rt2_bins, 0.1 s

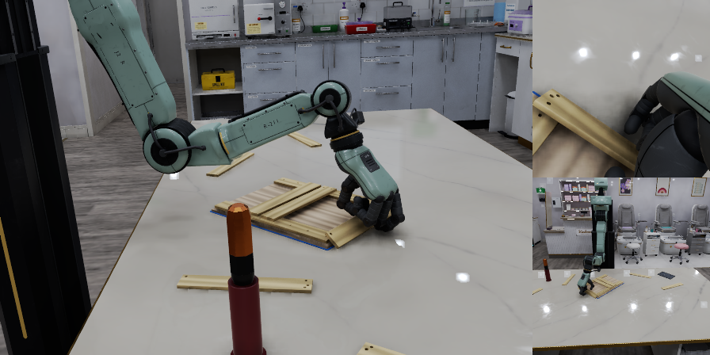R 597 -102 7, -17 20 -96, 70 -66 -26, 27, tips 22 24 129, 22 88 130, 8 52 89, -13 49 79. Base. Camera 398 -1089 445, 0 95 -32, 100 -2 -5

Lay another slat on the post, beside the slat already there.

0 128 127 127 124 125 128 194 128 128 128 128 128 128 128 128 128 128 128 128 128 128 128
